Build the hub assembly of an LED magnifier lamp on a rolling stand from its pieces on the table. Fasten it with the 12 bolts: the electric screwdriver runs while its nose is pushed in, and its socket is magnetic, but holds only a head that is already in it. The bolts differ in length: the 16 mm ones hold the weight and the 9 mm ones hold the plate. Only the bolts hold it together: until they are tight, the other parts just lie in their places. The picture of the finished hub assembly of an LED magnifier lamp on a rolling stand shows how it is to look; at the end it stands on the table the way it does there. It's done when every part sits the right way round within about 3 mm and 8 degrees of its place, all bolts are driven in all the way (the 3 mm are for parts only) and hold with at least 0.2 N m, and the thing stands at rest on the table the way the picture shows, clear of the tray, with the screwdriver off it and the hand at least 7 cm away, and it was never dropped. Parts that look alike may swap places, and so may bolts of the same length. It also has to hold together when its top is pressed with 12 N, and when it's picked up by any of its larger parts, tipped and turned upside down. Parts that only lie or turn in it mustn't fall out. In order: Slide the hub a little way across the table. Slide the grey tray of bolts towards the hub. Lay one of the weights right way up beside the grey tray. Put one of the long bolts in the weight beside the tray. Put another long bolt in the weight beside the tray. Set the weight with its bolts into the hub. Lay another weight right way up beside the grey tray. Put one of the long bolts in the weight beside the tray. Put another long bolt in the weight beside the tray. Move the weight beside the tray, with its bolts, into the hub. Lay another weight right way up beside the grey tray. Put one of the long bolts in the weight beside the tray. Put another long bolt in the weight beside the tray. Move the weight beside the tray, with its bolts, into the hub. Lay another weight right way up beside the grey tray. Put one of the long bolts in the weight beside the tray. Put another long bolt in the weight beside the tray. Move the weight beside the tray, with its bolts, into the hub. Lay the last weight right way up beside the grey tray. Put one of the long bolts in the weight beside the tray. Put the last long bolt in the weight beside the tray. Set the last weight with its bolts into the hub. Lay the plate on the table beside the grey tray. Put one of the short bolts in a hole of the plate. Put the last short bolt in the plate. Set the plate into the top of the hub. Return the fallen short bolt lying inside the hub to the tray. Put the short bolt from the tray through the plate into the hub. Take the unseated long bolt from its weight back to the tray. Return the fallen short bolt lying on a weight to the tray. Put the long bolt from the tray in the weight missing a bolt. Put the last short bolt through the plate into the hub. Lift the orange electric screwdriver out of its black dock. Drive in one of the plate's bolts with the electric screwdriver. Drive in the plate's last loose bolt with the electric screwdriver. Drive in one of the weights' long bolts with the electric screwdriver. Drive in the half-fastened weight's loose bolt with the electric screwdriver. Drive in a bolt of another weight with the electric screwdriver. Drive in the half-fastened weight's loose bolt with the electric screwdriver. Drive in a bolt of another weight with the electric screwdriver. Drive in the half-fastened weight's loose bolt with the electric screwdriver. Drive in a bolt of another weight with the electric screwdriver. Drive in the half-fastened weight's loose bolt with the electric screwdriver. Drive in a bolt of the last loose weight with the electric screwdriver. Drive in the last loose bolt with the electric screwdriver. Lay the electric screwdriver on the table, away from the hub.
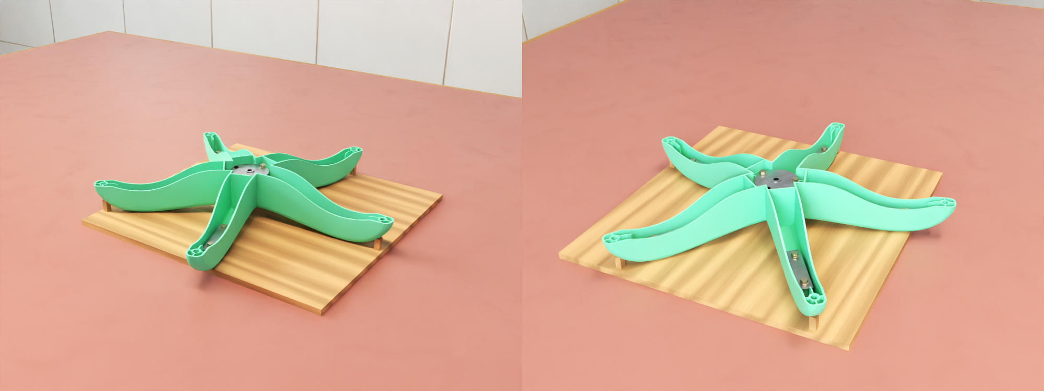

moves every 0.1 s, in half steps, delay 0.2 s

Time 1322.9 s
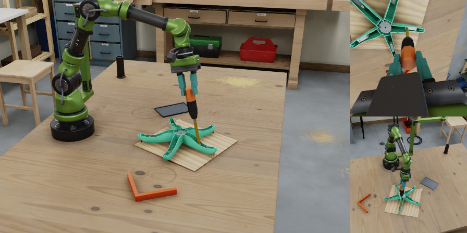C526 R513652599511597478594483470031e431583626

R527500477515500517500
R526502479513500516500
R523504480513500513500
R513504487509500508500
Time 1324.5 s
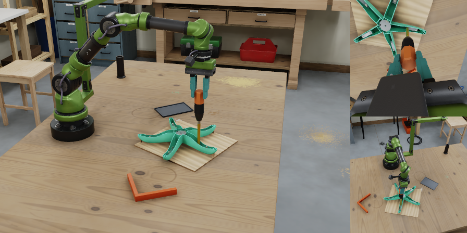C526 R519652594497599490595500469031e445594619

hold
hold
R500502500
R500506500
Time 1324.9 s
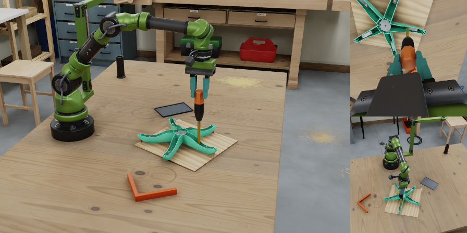C526 R519652594497599490595500469031e445594619

R500508500
R500510500
R500512500
hold
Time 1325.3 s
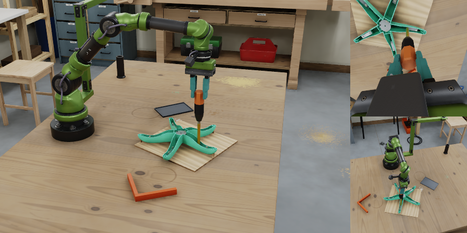C526 R519652594497599490595500469031e445594619

R500510500
hold
hold
hold
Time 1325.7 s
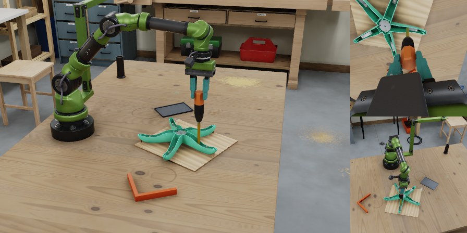C526 R519653594497599490595500469031e445594619

hold
R500510500
hold
hold
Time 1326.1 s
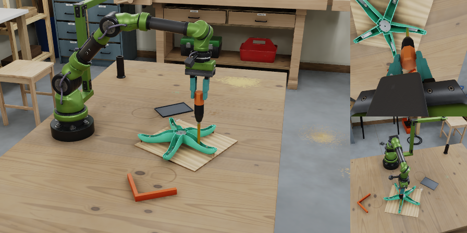C526 R519653594497599490595499469031e445594619

hold
hold
R500510500
hold
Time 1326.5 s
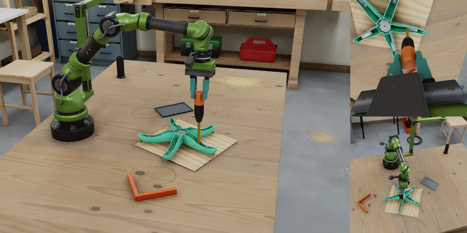C526 R519653594497599490595499469031e445594619

hold
hold
hold
R500510500
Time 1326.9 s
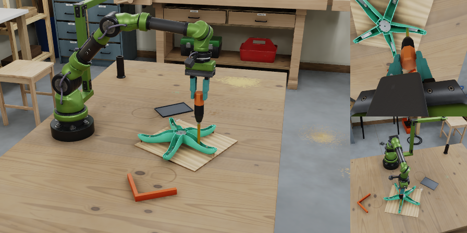C526 R519653594497599490595499469031e445594619

hold
hold
hold
R500510500
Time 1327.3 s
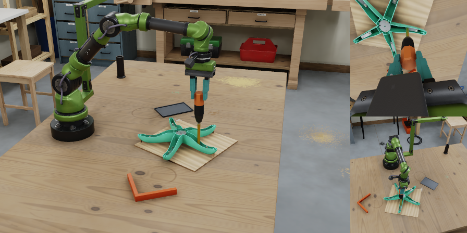C526 R519653594497599490595499469031e445594619

hold
hold
hold
R500510500
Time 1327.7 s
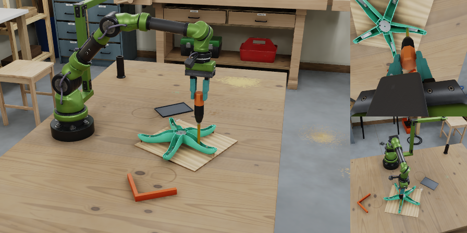C526 R519653594497599490595499469031e445594619

hold
hold
hold
R500510500
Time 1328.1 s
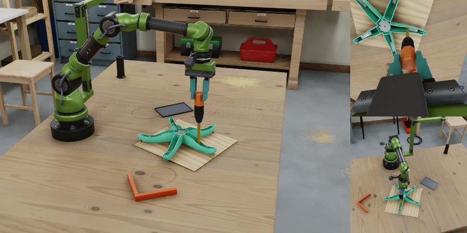C526 R519653594497599490595499469031e445594619

hold
hold
R500510500
hold
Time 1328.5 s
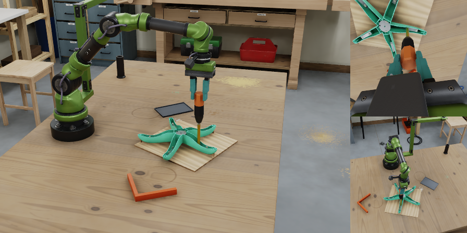C526 R519654594497599490595499469031e445594619

hold
R500510500
hold
hold
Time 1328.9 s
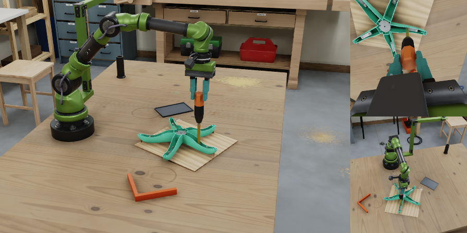C526 R519654594497599490595499469031e445594619

R500510500
hold
hold
R500510500
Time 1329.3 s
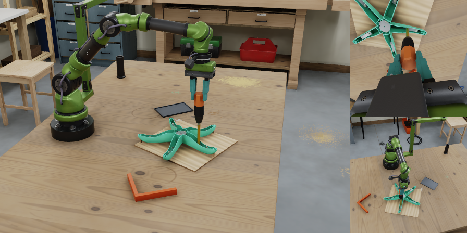C526 R519654594497599490595499469031e445594619

hold
hold
R500510500
hold
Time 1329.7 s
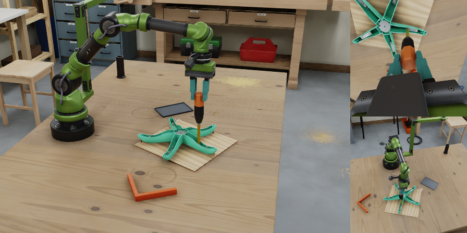C526 R519654594497599490595499469031e445594619

hold
R500510500
hold
R500512500
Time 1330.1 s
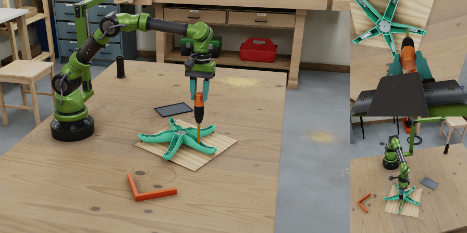C526 R519654594497599490595499469031e445594619

hold
hold
R500512500
R500514500
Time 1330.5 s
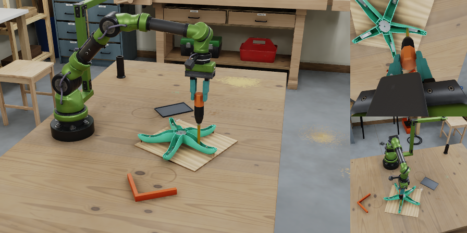C526 R519654594497599490595499470031e445594619

hold
hold
hold
hold
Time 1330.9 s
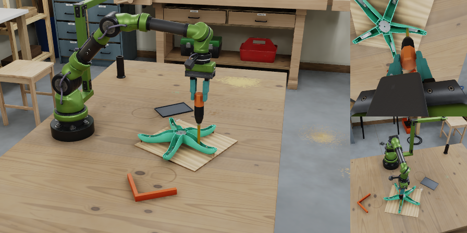C526 R519654594497599490595499469031e445594619

hold
hold
R500510500
R500502500
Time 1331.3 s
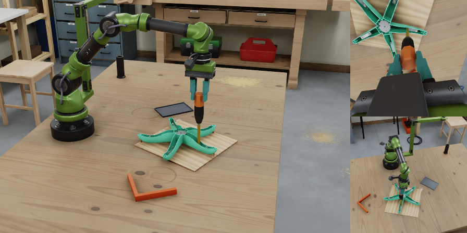C526 R519654594497599490595499469031e445594619

R500496500
R500498500
R495500504498500496500
R485500512492500490500
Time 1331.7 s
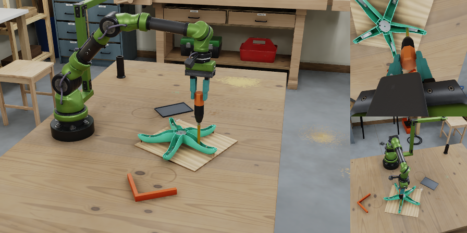C526 R519653594497599490595499469031e445594619

R477502520487500487500
R471504526485500483500
R467506528483500482500
R467508528482500481500
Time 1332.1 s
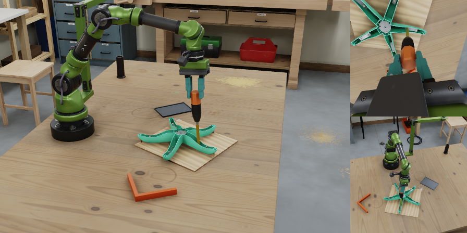C526 R515653597506598483595489469031e438588622

R468510527482500481500
R469512525483500482500
R470514523485500483500
R473514523485500483500
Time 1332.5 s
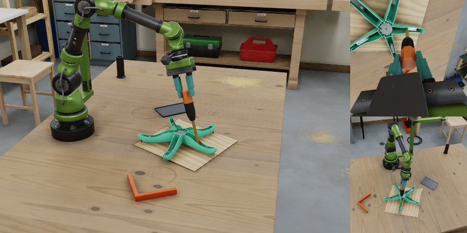C526 R508655603521593469591470472031e423579629

R480512516489500488500
R490504508494500494500
R495498504
R495492504
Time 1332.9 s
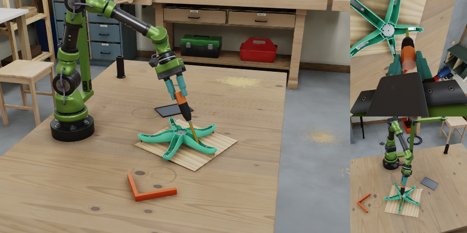C526 R503658607532586461587457476031e413576634

R498490503
R499492502
R500496500
hold
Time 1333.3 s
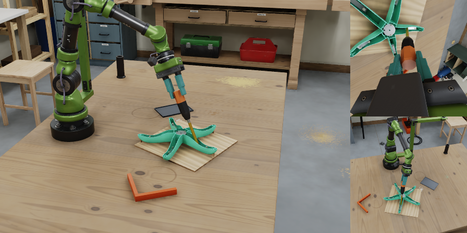C526 R502657608532586461587457476031e412576634

hold
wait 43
R500492500
R500476500
R505464496500500500500
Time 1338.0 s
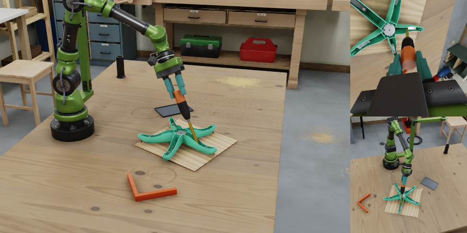C526 R502657608532586461587457476031e412576634

R519462489504498505500
R536468478508496513500
R546480471511496517500
R548488467512496515500
